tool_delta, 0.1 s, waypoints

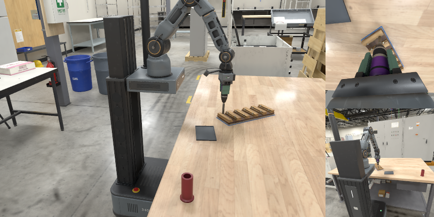R 321 451 1320, 0 100 0, -2 0 100, 36. Base. Camera 616, -1 38 92, 100 3 0

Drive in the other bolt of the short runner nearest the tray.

R500501503500500502490 B500500501
